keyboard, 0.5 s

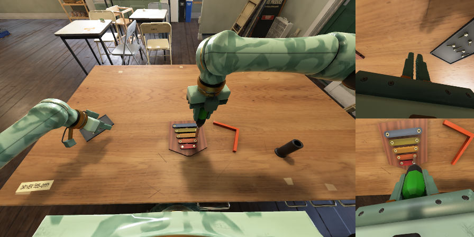R 85 329 258, 0 100 1, 98 0 19, 34. L -328 464 300, 24 90 36, -89 6 45, 7. Base. Camera 542, 0 80 60, 100 0 0

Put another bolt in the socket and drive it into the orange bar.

R> x34 L> a57 f4 w13 k17 q48 l10 z2
